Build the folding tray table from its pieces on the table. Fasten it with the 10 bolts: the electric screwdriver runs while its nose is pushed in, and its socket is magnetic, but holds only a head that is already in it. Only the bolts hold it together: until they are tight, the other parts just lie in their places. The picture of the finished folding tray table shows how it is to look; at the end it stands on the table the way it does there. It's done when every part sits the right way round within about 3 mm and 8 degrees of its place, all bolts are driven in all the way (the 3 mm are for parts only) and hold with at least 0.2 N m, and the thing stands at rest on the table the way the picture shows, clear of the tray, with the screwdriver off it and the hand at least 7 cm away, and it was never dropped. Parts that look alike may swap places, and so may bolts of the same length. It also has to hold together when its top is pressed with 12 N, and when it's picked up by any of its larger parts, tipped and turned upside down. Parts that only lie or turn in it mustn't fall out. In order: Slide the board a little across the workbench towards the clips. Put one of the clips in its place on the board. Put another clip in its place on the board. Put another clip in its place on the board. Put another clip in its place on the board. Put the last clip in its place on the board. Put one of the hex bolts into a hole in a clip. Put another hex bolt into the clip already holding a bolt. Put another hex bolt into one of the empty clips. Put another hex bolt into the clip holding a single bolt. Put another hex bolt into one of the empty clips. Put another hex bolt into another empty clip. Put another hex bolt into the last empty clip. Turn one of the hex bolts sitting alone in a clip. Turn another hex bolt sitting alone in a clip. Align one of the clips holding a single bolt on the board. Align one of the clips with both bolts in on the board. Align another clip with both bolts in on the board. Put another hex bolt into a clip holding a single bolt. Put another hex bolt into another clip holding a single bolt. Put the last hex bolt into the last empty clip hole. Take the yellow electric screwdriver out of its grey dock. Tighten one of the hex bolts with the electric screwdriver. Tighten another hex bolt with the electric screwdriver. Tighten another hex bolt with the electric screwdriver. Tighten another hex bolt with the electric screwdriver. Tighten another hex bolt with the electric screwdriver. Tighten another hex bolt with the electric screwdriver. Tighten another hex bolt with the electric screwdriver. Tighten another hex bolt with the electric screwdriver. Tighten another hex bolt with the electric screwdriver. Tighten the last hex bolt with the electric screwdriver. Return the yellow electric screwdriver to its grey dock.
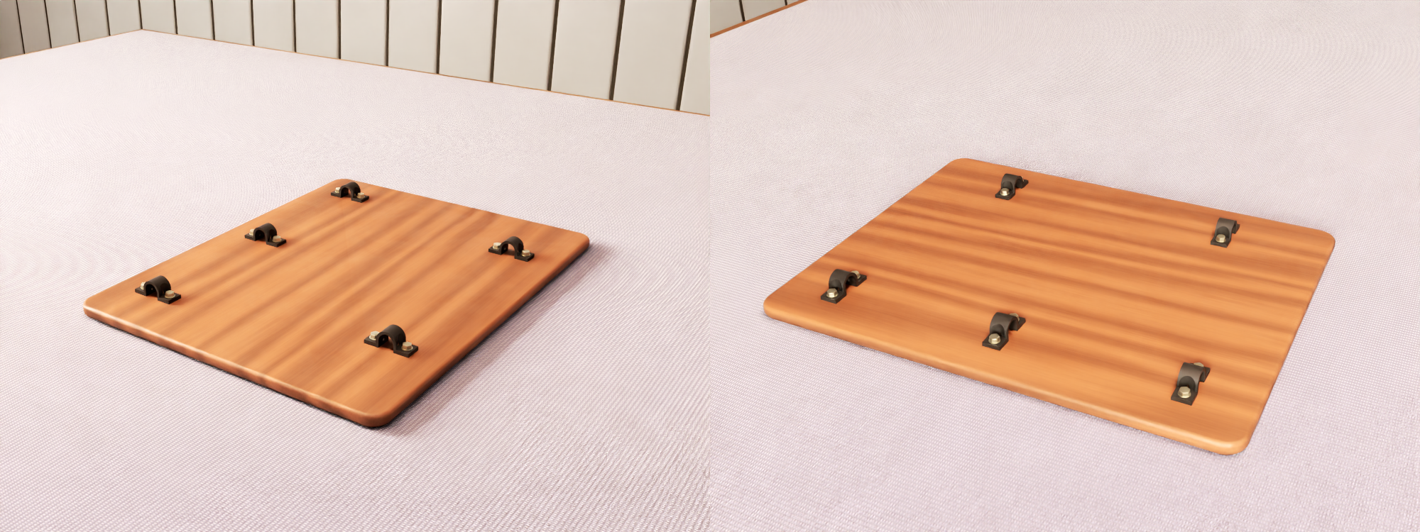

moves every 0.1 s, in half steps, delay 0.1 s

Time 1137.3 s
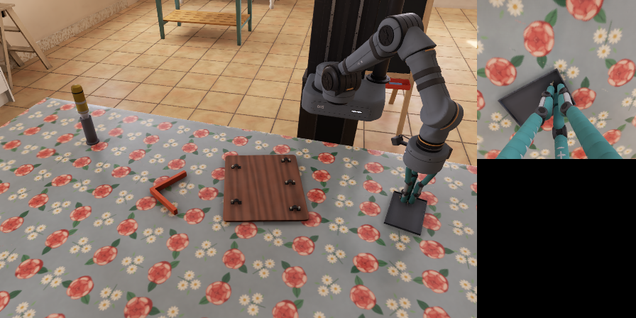C537 R625690450502600506524494597010e605581489

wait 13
R500494500
R500480500
R501462498
R502448501
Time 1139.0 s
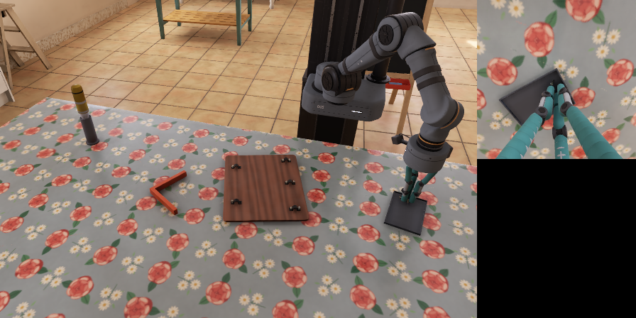C537 R625686450502600506524494597010e604579491

R502448501
R501462498
R501480498
hold
